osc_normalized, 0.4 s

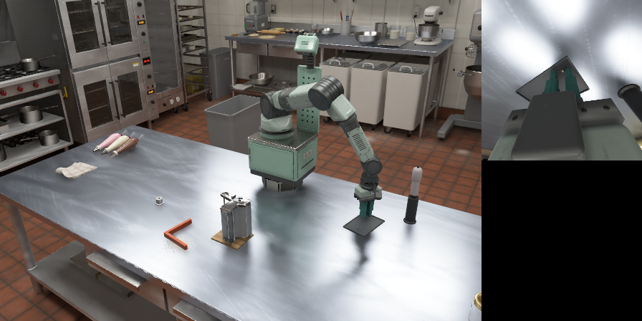R 90 444 21, 1 0 -100, -80 60 -1, 17. Camera 1507 891 947, -72 -54 -43, -59 81 -4

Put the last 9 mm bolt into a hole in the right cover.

[0.000, -0.002, -0.043, 0.000, 0.000, 0.000, 0.64]
